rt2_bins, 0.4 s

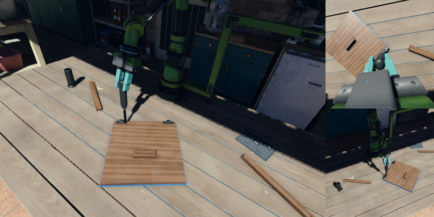R 369 -20 211, 35 1 -94, 3 -100 0, 29. Camera 792 431 593, -67 -40 -62, -57 82 8

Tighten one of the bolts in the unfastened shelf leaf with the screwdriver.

0 128 128 128 128 128 128 252
